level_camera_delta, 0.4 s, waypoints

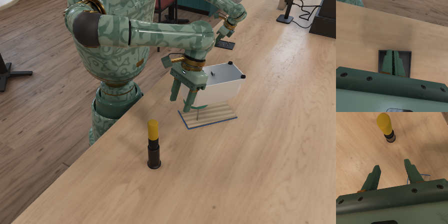R 43 562 680, -23 96 -18, -60 0 80, 56. L 281 768 1473, -39 89 24, 53 0 85, 3. Base. Camera 786, 1 66 75, 100 -1 0

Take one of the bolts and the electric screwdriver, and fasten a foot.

R454515466496499505500 L500502500500500500498 B500500500
